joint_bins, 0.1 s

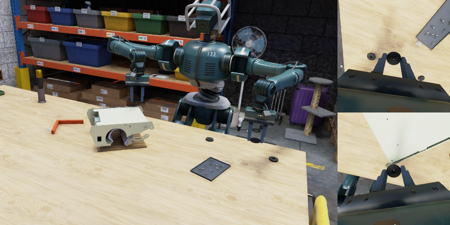R joints 105 47 -101 105 -80 87 27, 448 -199 159, 0 0 -100, 50 -87 0, 38. L joints 99 58 -102 82 -85 86 29, 511 384 116, 0 0 -100, 10 -99 0, 38. Torso joints 307. Base. Camera 1584 458 579, -86 -37 -35, -41 91 6

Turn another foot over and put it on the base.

128 128 128 127 128 128 128 1 136 128 127 141 132 133 151 65 127 128 128 128
